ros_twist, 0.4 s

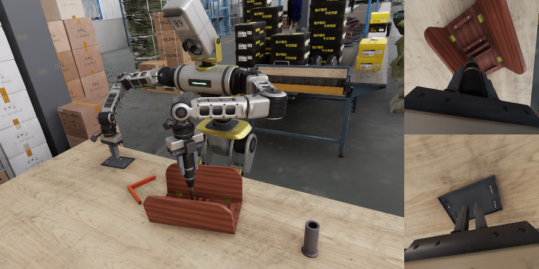R 331 -413 803, 0 0 -100, 2 -100 0, 14. L 492 182 980, 0 0 -100, -88 48 0, 38. Base. Camera 1087 664 1462, -74 -52 -43, -53 84 -10

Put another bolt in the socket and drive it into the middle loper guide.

right_twist: {linear: {x: 0.000, y: 0.000, z: 0.000}, angular: {x: 0.00, y: 0.00, z: 0.00}}
right_gripper: {position: 0.014}
left_twist: {linear: {x: -0.003, y: -0.003, z: -0.019}, angular: {x: 0.00, y: 0.00, z: 0.00}}
left_gripper: {position: 0.000}
cmd_vel: {linear: {x: 0.000, y: 0.000}, angular: {z: 0.000}}
